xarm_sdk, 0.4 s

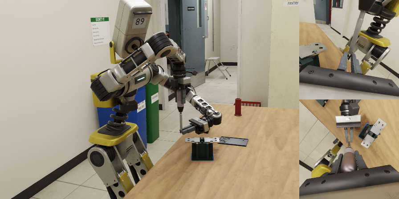R 262 125 261, 0 0 -100, 87 -49 0, 35. L 270 132 95, -63 -76 -16, -77 64 0, 12. Base. Camera 789 -1313 667, -42 87 -25, 90 42 -6
right.set_servo_cartesian([262.4, 125.1, 261.1, 179.9, 0.1, 60.8])
right.set_gripper_position(269)
left.set_servo_cartesian([269.9, 131.9, 94.7, 178.7, -80.5, -128.4])
left.set_gripper_position(95)
base.move(0.0, 0.0, 0.0)

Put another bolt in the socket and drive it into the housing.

right.set_servo_cartesian([268.9, 124.6, 276.6, 179.9, 0.1, 60.8])
right.set_gripper_position(167)
left.set_servo_cartesian([284.4, 147.1, 97.0, 176.9, -79.8, -126.6])
